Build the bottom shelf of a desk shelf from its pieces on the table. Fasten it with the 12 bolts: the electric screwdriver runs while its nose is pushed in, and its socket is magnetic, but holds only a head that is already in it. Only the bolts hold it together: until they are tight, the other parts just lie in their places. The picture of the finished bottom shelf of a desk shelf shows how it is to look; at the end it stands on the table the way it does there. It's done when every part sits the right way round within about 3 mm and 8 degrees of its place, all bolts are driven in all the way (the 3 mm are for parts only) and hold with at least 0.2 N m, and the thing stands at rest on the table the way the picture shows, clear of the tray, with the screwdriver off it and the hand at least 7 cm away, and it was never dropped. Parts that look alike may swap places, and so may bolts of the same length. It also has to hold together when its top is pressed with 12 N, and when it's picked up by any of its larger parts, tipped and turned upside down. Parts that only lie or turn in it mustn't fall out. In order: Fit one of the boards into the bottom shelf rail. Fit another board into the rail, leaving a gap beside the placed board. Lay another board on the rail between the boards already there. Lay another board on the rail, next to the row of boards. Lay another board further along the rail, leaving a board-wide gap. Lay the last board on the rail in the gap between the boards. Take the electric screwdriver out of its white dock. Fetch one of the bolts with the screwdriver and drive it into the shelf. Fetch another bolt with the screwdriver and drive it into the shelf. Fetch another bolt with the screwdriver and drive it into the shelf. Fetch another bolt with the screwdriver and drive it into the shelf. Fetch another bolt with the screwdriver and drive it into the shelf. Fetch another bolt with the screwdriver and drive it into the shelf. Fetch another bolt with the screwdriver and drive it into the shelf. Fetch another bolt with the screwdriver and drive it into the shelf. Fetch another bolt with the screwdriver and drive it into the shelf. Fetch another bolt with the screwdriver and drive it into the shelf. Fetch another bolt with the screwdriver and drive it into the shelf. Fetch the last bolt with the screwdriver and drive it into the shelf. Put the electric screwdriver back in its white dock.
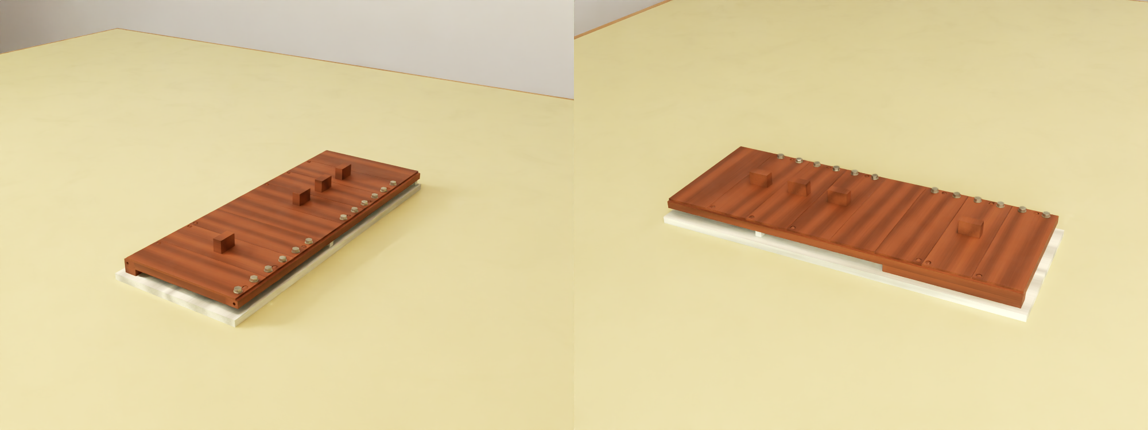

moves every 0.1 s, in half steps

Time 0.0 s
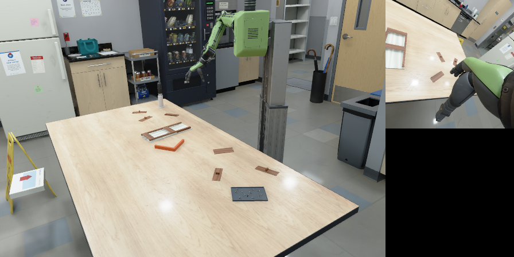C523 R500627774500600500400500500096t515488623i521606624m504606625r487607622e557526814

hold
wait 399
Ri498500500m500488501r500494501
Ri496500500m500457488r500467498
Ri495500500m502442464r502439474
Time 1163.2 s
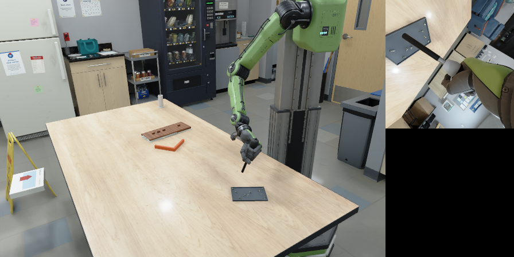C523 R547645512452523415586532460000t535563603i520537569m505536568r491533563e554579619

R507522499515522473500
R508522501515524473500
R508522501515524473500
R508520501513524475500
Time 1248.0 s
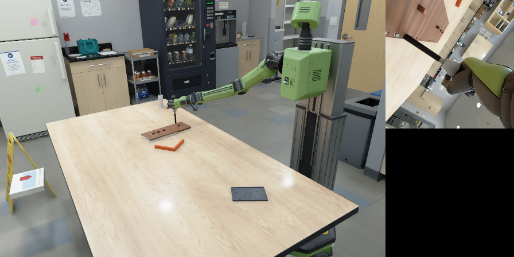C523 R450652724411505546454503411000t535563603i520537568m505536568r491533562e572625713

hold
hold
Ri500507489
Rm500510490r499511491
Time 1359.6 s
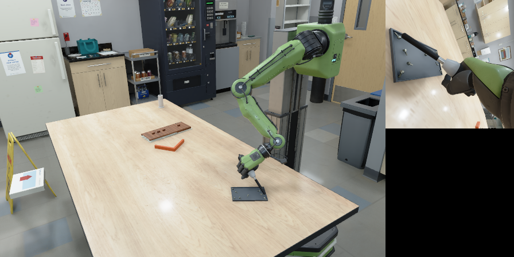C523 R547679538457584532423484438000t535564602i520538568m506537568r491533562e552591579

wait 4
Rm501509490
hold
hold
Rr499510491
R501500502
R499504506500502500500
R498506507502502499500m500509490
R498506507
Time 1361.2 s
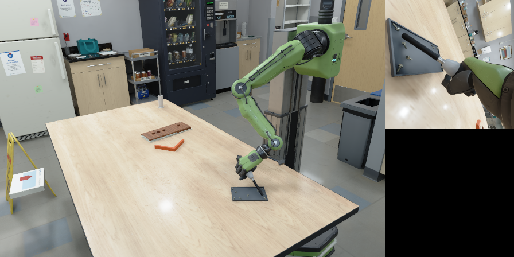C523 R546682540458584534422485439000t535564602i520538568m505537568r491533562e553592580

R503504498
R505502496499500498500
R505502496
hold
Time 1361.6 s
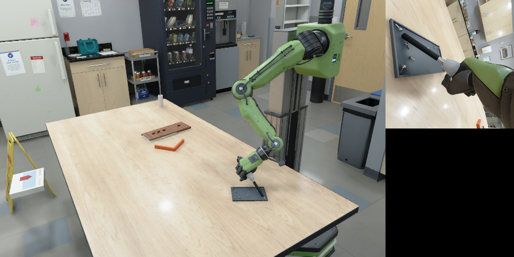C523 R546683540458584534422486439000t535564602i520538568m505537568r491533562e553593580

R503500498
Rr498511492
hold
hold
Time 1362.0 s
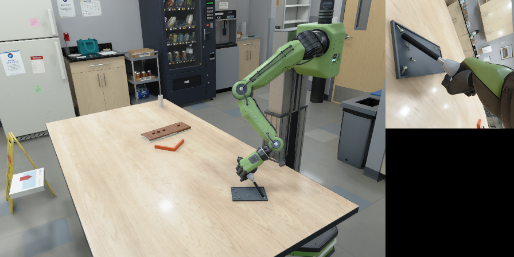C523 R546683539458584534422486440000t535564602i520538568m506536568r490533562e554593580

Rm501509489
hold
Rr499510491
hold
hold
Rm500509490r500511492
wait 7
Rm499509490
hold
Rr499511491
hold
hold
hold
hold
hold
Rr498511492
Rm500509490
hold
Ri502507490
hold
hold
hold
Rm501510491r499510491
Ri501507490
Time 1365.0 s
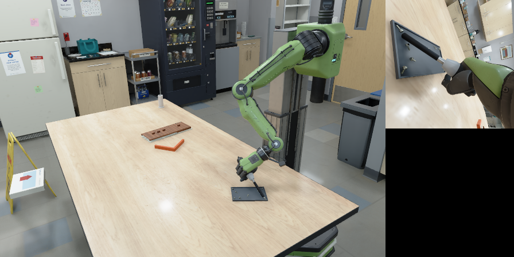C523 R546683539458584534422486440000t535564602i521538568m506537568r490533562e554593580

hold
hold
Rm500509490r500511491
hold
hold
Ri500507490
hold
Rm499509490
hold
hold
Rr499511491
hold
hold
hold
Rm500509490
Ri501507490r498511492
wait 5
Rr499510491
hold
hold
hold
Rr500511491
Ri502507490m501509490
R496496495499496498500
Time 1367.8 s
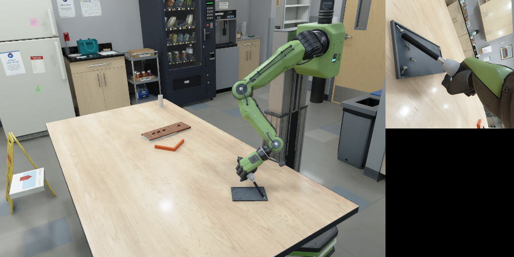C523 R546683539458584534422486439000t535564602i520538568m506537568r491533562e554593580

R493494491499492498500
R495496491
R501498494m500509490
R503498498500500500500i501507490
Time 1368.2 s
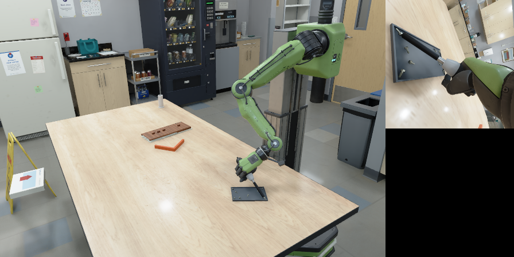C523 R545682537458585532424486437000t535564602i521538568m506537568r491533562e553592579

R503498498
Rm499509490
R503498498i500507490
R503498498
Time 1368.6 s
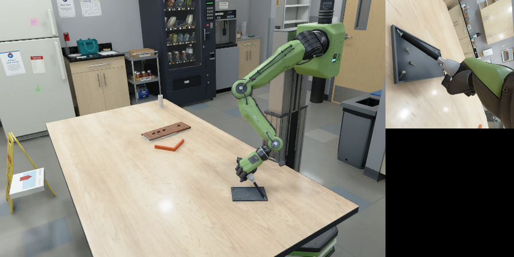C523 R546682537457584532424486437000t535564602i520538568m505537568r491533562e553592579

R505500496
Rr498511491
R503498498
R503498498
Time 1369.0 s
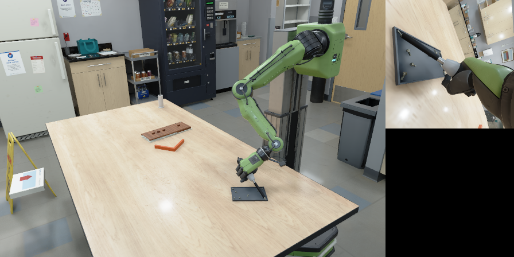C523 R546682536457584532424486437000t535564602i520538568m505537568r490533562e553592579

R505498496
hold
R502502499
hold
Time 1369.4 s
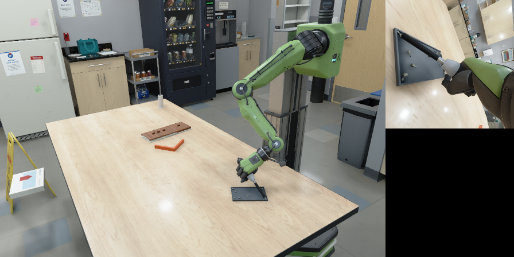C523 R546682536457585532424486437000t535564603i520538568m505537568r490533562e553592578

R503504500
R503504500m501509490r500511492
R503504500i501507490
R503504498500502500500
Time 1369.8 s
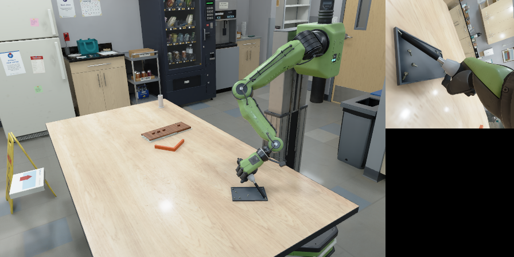C523 R546683536458585532424486437000t535564603i520538568m506537568r491533562e553593579

hold
hold
R503500498
R503498498
Rr499510491
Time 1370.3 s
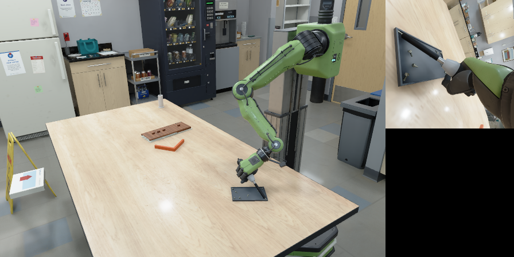C523 R546683536458585532424486437000t535564603i520538568m506537568r491533562e554593579

R503496498i502507490m500509489
hold
R503496498500500500500
hold
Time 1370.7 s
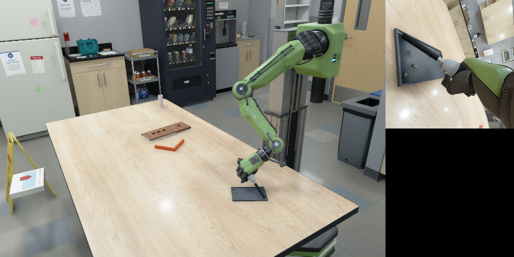C523 R546683536458585532424486437000t535564602i520538568m506536567r491533562e554593578

R503496498
Ri501507490m499509490
R505496496
hold
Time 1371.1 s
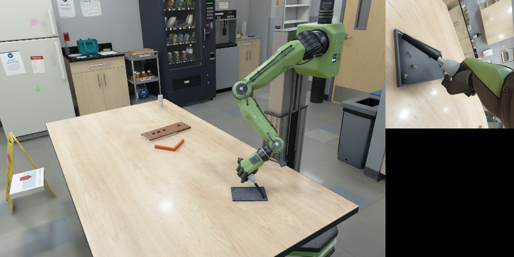C523 R546682535457584532424486436000t535564602i520538568m505536568r491533562e554593578

hold
R504498499i501507490
hold
R503498500
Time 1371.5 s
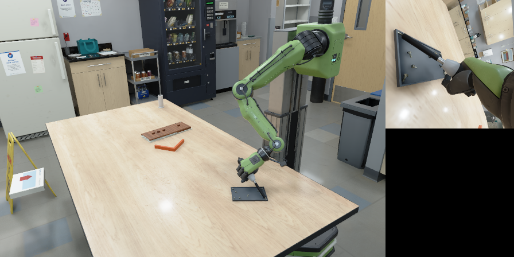C523 R547682535457584532424486436000t535564602i520538568m505536568r491533562e553593578

R501498502499500498500m500509490
R500498503
R498498504i500507490
R498496507
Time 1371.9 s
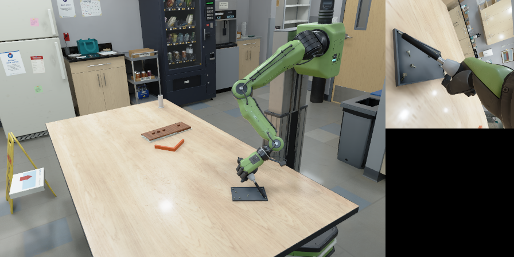C523 R546682536457584532424486436000t535564602i520538568m505536568r491533562e553592578

R498494507498500501500
R498492507
R499492506
R498494504
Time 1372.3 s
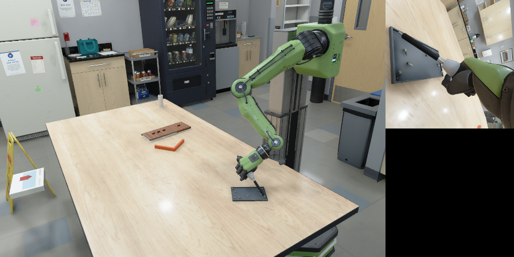C523 R546680537456584532425485436000t535564602i520538568m505536568r491533562e552591578

Rm501510490r499511492
Ri501507490
hold
hold
hold
Rm500509490
hold
hold
hold
hold
Ri501507490m499509490
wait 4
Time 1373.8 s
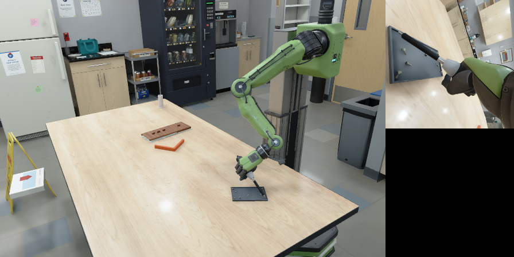C523 R545680537456584531425485436000t535564602i520538568m505537568r491533562e552590578

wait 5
Rm500509490
hold
hold
hold
hold
Rr498510491
Rm501510490
hold
Ri502507490
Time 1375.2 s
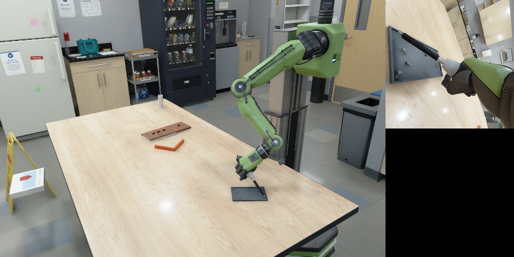C523 R545680537456584531425485436000t535564602i520538568m506537568r490533562e552590578

hold
Rr499511492
hold
Ri501507490
Rm499509490
hold
Rr499511491
hold
hold
Ri500507490
hold
Rr500511491
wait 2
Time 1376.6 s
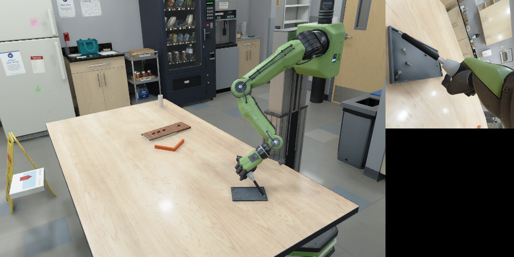C523 R545680537456584531425485436000t535564602i520538568m505537568r491533562e552590578

Ri501507490
hold
hold
Rm501509490
hold
hold
Rr499511491
hold
Rm500509490
hold
hold
Rr498511491
Rm499509490
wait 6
Rr499511492
Rm500509490
hold
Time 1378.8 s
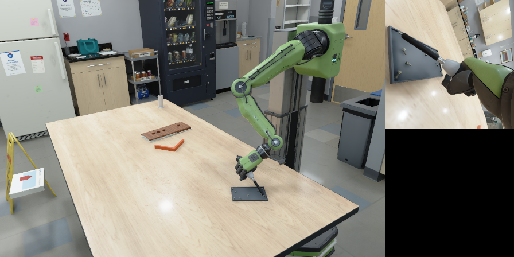C523 R545680537456584531425485436000t535564602i520538568m505537568r490533562e552590578

Ri502507490r500511491
hold
hold
hold
Ri501507490m500509490
hold
hold
hold
hold
Ri500507490
Rr499510491
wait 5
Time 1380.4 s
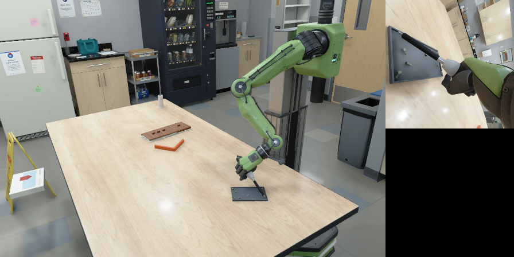C523 R545680537456584531425485436000t535564602i520538568m505537568r491533562e552590578

Ri501507490r498511492
R501496502
R501490502498498501500
R500480500m501509490
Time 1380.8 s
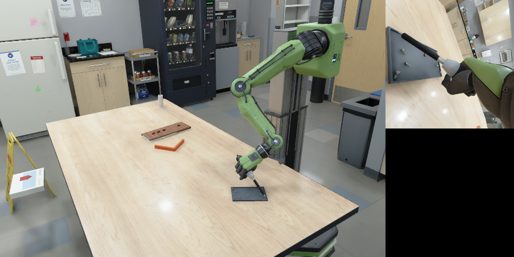C523 R545679537455584531425484436000t535564602i520538568m505537568r490533562e551590578

R502476499497498502500
R500476500497498502500r499510491
R502474499498496504500
R500474497498496504500m500509490
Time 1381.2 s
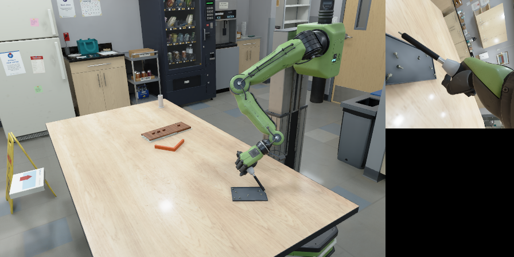C523 R545674537452583528427481434000t535564602i520538568m506537568r490533562e549586577

R506486485499492498500r500511491
R512498470501486494500
R520504454504478489500
R527506441506470488500
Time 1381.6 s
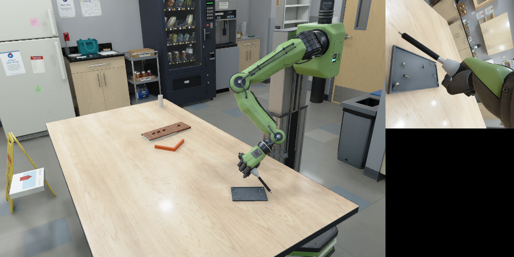C523 R548673529453585524435485425000t535564602i520538568m506537568r491533562e549583573

R531506438507466487500
R533506441507466487500
R533506444506466488500m499509490
R531504445507466489500
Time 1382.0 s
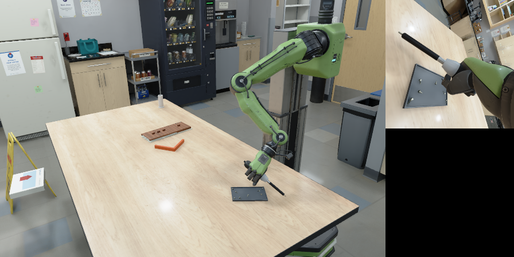C523 R554675516455588517455494411000t535564602i520538568m505537568r491533562e549581568

R529504449507464489500
R529502452505464491500
R528502455505466491500
R530502454505466494500r499511492
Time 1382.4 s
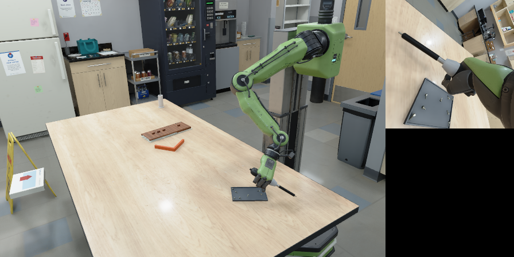C523 R560677506456589511479501402000t535564602i520538568m505537568r491533562e549580563

R528500455505464494500m500509490
R525500458505464494500
R525500460504464495500
R526498462502464496500r498510491
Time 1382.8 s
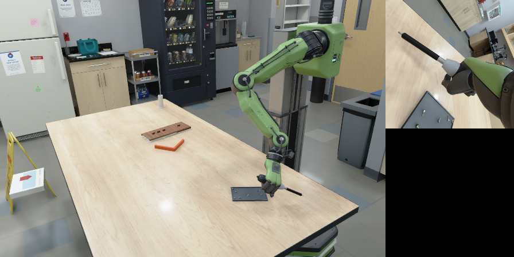C523 R565677498457590504502505400000t535564602i520538568m505537568r491533562e550579560

R527496464502464496500
R525496463502464496500
R523496464499464496500
R523496467498464497500i502507490
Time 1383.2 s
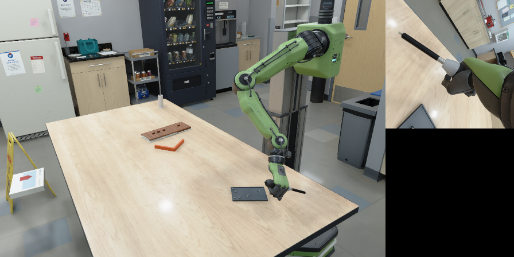C523 R570677490459591494528506404000t535564602i520538568m505537568r490533562e551578557

R523496467499462498500
R522496470496464498500r500511491
R522494470496464498500
R522494473494464499500i501507490
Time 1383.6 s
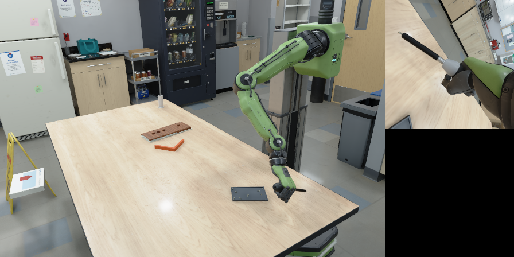C523 R575676482464591480556504417000t535564602i521538568m505537568r491533562e551578556

R519492472493464501500
R518492474492464499500
R518490474490464500500
R517490476489466499500m501509490
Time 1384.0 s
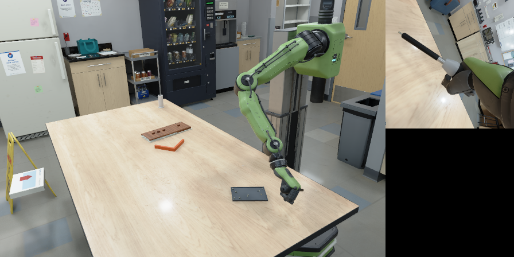C523 R579675476470589466575500434000t535564602i520538568m505537568r491533562e552579554

R517488479489466499500
R515486481487466500500i500507490
R515486481486466501500m500509490
R515484481483468501500
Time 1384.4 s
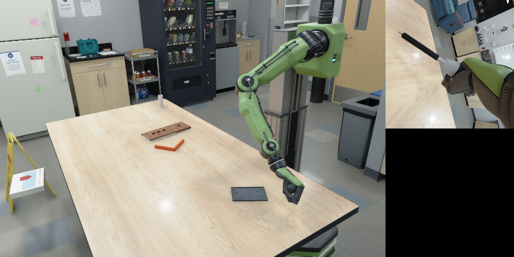C523 R582672471480585451589495455000t535564602i520538568m506537568r491533562e553580554

R514482482482468499500
R513482485482470499500
R513480485480470500500
R513480485480470500500r498511492
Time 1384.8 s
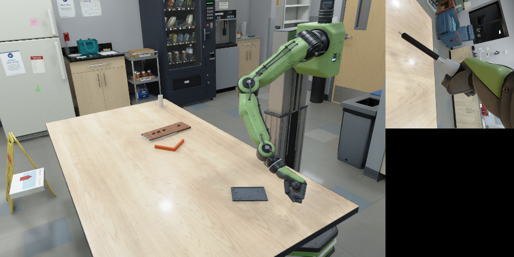C523 R586668467493576436597490477000t535564602i520538568m506537568r491533562e555582553

R513478485478472502500
R512476486477472500500m499509490
R513474487476474498500
R513472490474474500500
